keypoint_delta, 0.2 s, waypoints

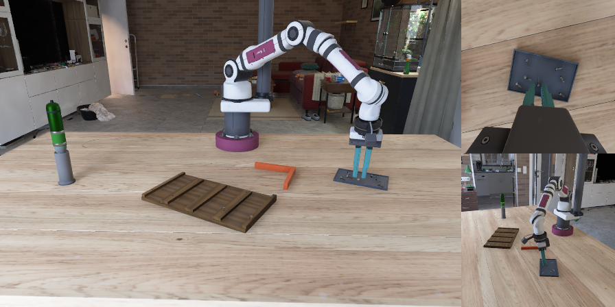R 377 380 880, 6 99 16, 94 0 -34, 12. Camera 410, 0 34 94, 100 0 0

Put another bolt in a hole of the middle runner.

R499500500501500501501500501
